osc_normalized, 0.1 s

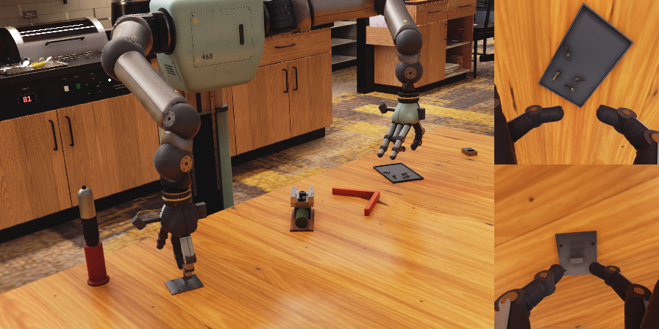R 661 -412 45, 0 0 -100, -99 14 0, 30, tips 0 -25 145, 23 102 129, 0 23 147, -23 102 129. L 475 403 82, 2 -2 -100, -17 98 -2, 36, tips 0 32 133, 23 -97 134, 0 -21 129, -23 -99 132. Base. Camera 1766 -872 660, -82 47 -32, 51 86 -6

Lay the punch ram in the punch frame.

[0.000, 0.000, 0.000, 0.000, 0.000, 0.000, 0.52, 0.000, 0.000, 0.000, 0.000, 0.000, 0.000, 0.000, 0.000, 0.000, 0.000, 0.000, 0.000, -0.010, 0.141, -0.021, 0.002, 0.000, -0.074, 0.45, 0.000, 0.049, 0.003, 0.000, -0.009, -0.012, 0.000, -0.109, 0.040, 0.000, -0.018, -0.014, 0.000, 0.000, 0.000]
